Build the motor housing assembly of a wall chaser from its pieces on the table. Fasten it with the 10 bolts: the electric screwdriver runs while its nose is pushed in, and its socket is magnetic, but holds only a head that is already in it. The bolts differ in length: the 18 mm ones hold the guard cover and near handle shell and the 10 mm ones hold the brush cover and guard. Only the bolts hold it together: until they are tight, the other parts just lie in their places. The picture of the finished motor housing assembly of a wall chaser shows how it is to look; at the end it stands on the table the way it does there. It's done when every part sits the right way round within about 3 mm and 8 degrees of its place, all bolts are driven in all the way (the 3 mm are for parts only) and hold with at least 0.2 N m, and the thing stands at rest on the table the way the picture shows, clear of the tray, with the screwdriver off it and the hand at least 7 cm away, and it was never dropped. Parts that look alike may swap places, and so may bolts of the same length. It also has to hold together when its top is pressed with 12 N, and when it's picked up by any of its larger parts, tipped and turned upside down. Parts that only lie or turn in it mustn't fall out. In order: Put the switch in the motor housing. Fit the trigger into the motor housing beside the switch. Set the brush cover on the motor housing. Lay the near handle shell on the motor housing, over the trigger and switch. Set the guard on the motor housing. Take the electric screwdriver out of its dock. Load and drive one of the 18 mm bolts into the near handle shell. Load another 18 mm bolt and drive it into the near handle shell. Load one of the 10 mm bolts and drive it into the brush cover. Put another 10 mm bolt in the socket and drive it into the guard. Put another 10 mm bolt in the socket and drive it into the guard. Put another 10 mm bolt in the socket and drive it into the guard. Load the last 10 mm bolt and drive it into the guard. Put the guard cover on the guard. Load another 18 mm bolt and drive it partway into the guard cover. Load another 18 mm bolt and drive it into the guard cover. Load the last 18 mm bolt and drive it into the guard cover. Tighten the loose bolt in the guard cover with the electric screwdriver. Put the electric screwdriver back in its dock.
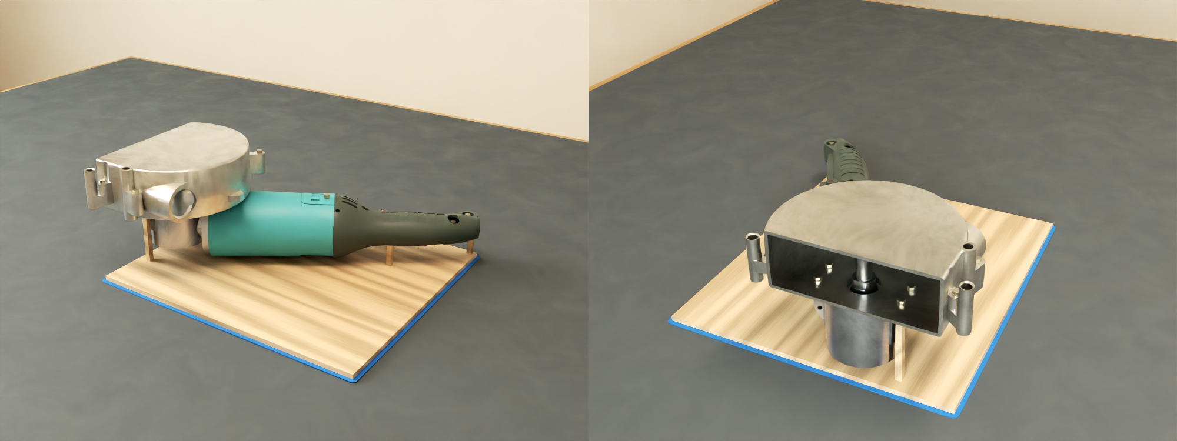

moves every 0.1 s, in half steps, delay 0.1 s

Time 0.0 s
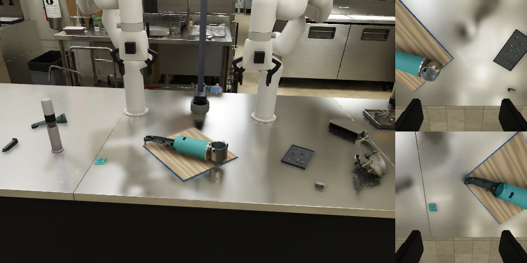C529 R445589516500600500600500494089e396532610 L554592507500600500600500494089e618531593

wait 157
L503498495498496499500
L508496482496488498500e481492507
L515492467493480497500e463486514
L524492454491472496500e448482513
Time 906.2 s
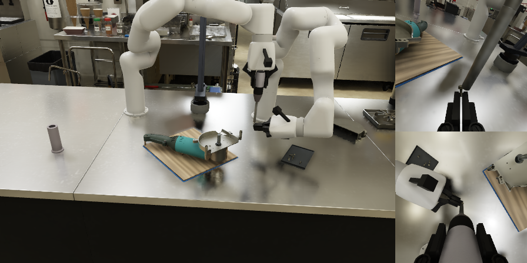C529 R563599527502598481400501493038e462542576 L566645527410520538530466589002e605540553

hold
hold
hold
hold
L500496500
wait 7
L499502502
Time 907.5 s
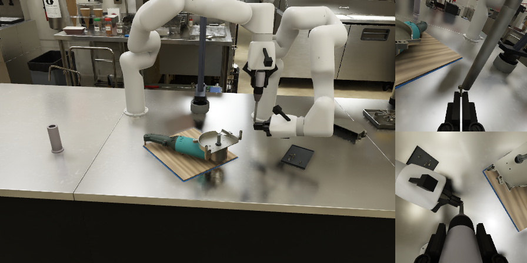C529 R563598527502598481400501493038e462542576 L566645527410520538530466589002e605540553

L499506502499500502500
L499504502489500504500
L500500500480500506500
L501498498474500508500
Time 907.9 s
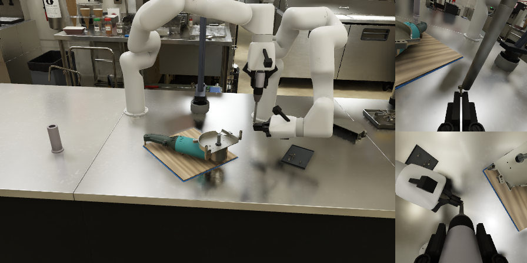C529 R563599527502598481400501492038e462542576 L566646527409521536530473591002e605540553

L501498498473500510500
L502498496473500510500
L499498497476500509500
L498496499485500504500
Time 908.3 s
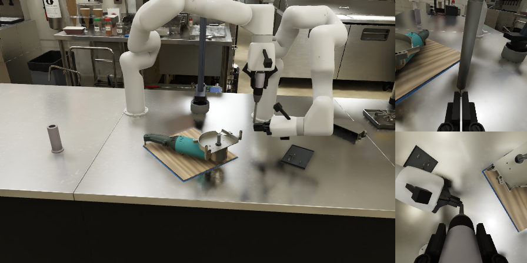C529 R563599527502598481400500493038e462542576 L566646527408522533532493594002e606539554

hold
hold
R500504500 L500498500
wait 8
R500502500501506498500
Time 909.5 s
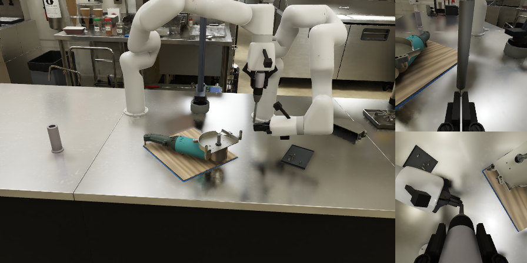C529 R563599527502598481400501493038e462542576 L566646527408523532532495595002e606539555

R498500499501544498500
R497498501502590501500
R499500502500616500500
R500500504500622500500
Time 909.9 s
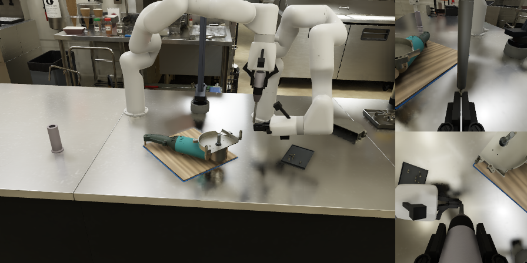C529 R562599527492598483411501545038e468547576 L566646527408523532532495595002e606539555

R500500504500614500500
R502500505500606500500
R502500505500566500500
R503500504501524498500
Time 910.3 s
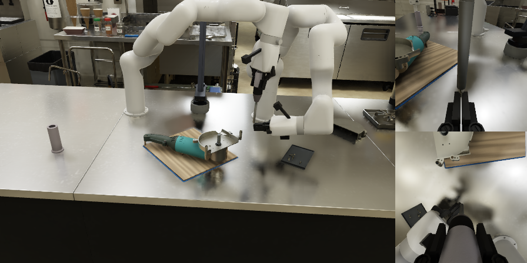C529 R562599528482598492460501592038e479559575 L566646527408523532532495595002e606539555

R503498499501462498500
R503500499501410498500
R501498498501384498500
R503498499501382498500
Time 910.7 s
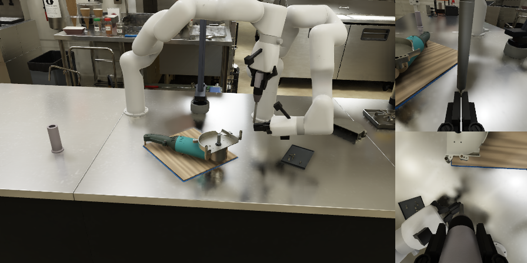C529 R562599527489598484420501560038e471549576 L566646527408522532532495595002e606539555

R503500499503416499500
R502498501501456498500
R499498502501492498500
R499498502500514500500
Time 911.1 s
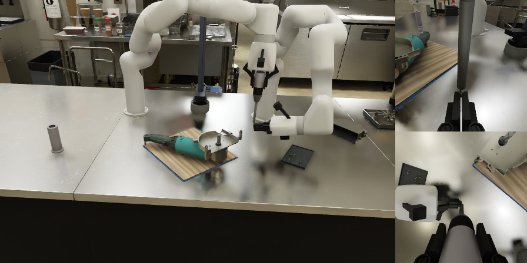C529 R562599527496598481403501525038e466544577 L566646527408522532532495595001e606539555

R500500500500516500500
hold
R500498500501502498500
hold
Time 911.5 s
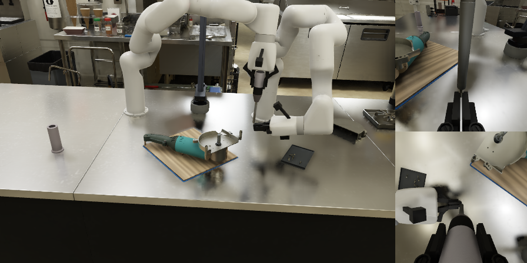C529 R562599527495598481405501532038e467545577 L566646527408522532532495595002e606539555

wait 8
R500500500502502501500
R500500500502536501500
R499500502501582498500
R500500504500612500500
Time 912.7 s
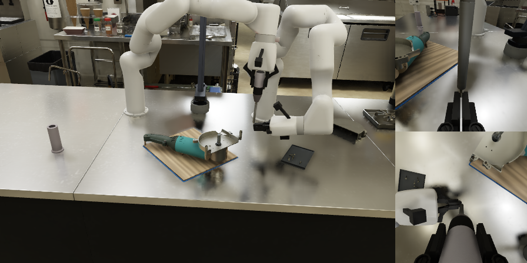C529 R562599527491598483412500548038e470548576 L566646527408522532532495595002e606539555

R500500504500618500500
R500502504500592500500
R501500503501548498500
R504500502501518498500
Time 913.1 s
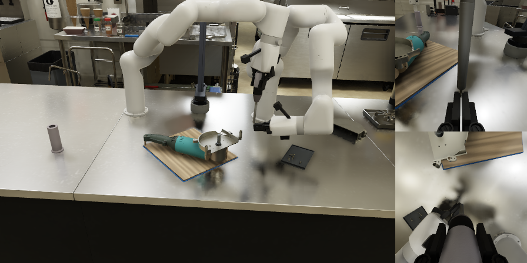C529 R562599528482598492465501594038e480560575 L566646527408523532532495595002e606539555

hold
R503500499501466498500
R502500496503418499500e449436501
R502498496503386499500
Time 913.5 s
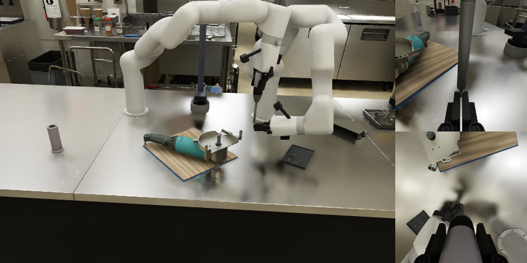C529 R562599527483598490453501589038e476555575 L566646527408522532532495595002e606539555

R503500499501380498500
R503498499501378498500
R503500499501382498500
R501498498503406499500
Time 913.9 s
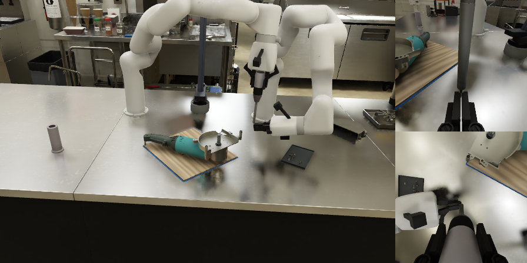C529 R563599527496598481402500521038e464543576 L566646527408522532532495595001e606539555

R500498500501446498500
R500498500500484500500
R500498500500510500500
R501500498502516501500
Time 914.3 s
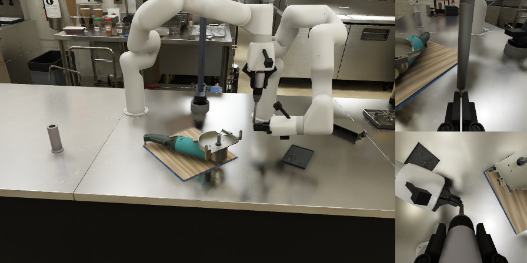C529 R563599527502598481401500489038e461542576 L566646527408522532532495595002e606539555

hold
R500500500500502500500
R499498502
hold
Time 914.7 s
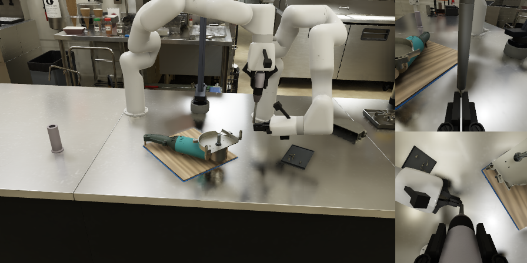C529 R563599527501598481400500495038e462542576 L566646527408522532532495595002e606539555

hold
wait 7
L500500500
L500502500
L500506500502500501500
